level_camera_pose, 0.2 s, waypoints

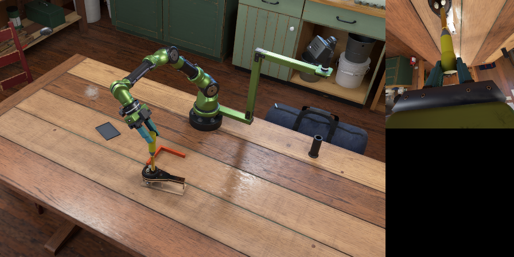R -121 1071 1201, 57 76 -32, 49 0 87, 35. Camera 1348, 2 65 76, 100 -3 0
R470768550557576468549500587035

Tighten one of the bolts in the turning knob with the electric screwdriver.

R470769550556576469549500587025
